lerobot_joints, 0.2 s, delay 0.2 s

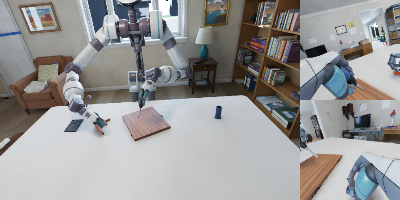R joints 34 50 -47 86 106 -42 -17, 608 -213 53, -25 58 -78, 89 45 5, 0, tips 24 49 133, 28 65 135, 9 55 84. L joints 8 29 -29 129 -1 -55 48, 544 58 178, 37 -32 -87, -92 2 -39, 21, tips 22 -36 153, 34 -79 154, 9 -76 154. Torso joints 563. Base. Camera 1546 199 760, -87 -7 -49, -4 100 -9
{"right_j1.pos": 34.5, "right_j2.pos": 50.4, "right_j3.pos": -47.3, "right_j4.pos": 86.3, "right_j5.pos": 105.7, "right_j6.pos": -42.2, "right_j7.pos": -17.5, "right_grip.pos": 0, "right_thumb_x.pos": 24.3, "right_thumb_y.pos": 49.2, "right_thumb_z.pos": 132.5, "right_index_x.pos": 27.9, "right_index_y.pos": 65.1, "right_index_z.pos": 135.1, "right_middle_x.pos": 8.7, "right_middle_y.pos": 54.6, "right_middle_z.pos": 83.9, "left_j1.pos": 8.2, "left_j2.pos": 29.1, "left_j3.pos": -29.2, "left_j4.pos": 129.0, "left_j5.pos": -1.1, "left_j6.pos": -54.9, "left_j7.pos": 48.1, "left_grip.pos": 18, "left_thumb_x.pos": 22.0, "left_thumb_y.pos": -36.4, "left_thumb_z.pos": 152.8, "left_index_x.pos": 34.1, "left_index_y.pos": -79.0, "left_index_z.pos": 154.3, "left_middle_x.pos": 9.0, "left_middle_y.pos": -76.2, "left_middle_z.pos": 153.9, "t1.pos": 562.8, "forward.pos": 0.0, "left.pos": 0.0, "turn_left.pos": 0.0}

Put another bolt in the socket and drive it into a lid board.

{"right_j1.pos": 36.0, "right_j2.pos": 42.9, "right_j3.pos": -48.3, "right_j4.pos": 82.3, "right_j5.pos": 110.0, "right_j6.pos": -45.0, "right_j7.pos": -15.9, "right_grip.pos": 0, "right_thumb_x.pos": 25.1, "right_thumb_y.pos": 51.4, "right_thumb_z.pos": 131.5, "right_index_x.pos": 28.8, "right_index_y.pos": 62.2, "right_index_z.pos": 133.3, "right_middle_x.pos": 8.7, "right_middle_y.pos": 54.7, "right_middle_z.pos": 83.9, "left_j1.pos": 8.0, "left_j2.pos": 29.1, "left_j3.pos": -29.2, "left_j4.pos": 129.0, "left_j5.pos": -1.0, "left_j6.pos": -54.9, "left_j7.pos": 48.2, "left_grip.pos": 5, "left_thumb_x.pos": 25.9, "left_thumb_y.pos": -67.6, "left_thumb_z.pos": 141.7, "left_index_x.pos": 30.5, "left_index_y.pos": -58.9, "left_index_z.pos": 146.5, "left_middle_x.pos": 8.7, "left_middle_y.pos": -65.2, "left_middle_z.pos": 149.3, "t1.pos": 563.6, "forward.pos": -0.1, "left.pos": 0.0, "turn_left.pos": 0.0}
